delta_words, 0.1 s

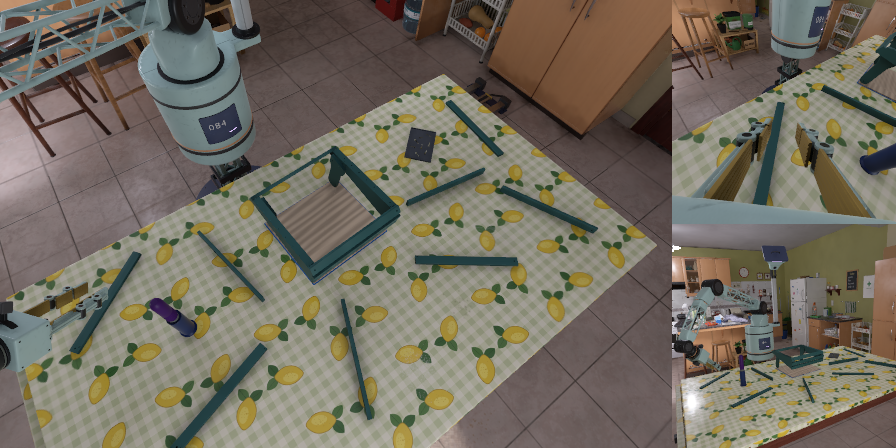R -637 934 325, 19 67 72, 97 0 -26, 48. Base. Camera 1050, 0 87 50, 100 0 0

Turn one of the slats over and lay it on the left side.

R left 18 down 27 away 1 tipaway 2 cw 2 close 1
